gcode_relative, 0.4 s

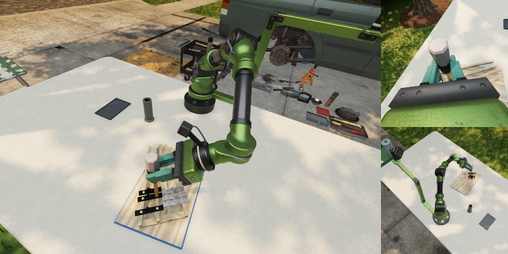R 543 112 175, 41 -76 -50, -88 -47 0, 29. Camera 721 275 562, -66 -29 -69, -47 88 8

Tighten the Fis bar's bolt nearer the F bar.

G91 G1 X0.0 Y0.0 Z-2.9 A0.0 B0.0 C0.0 S0.4
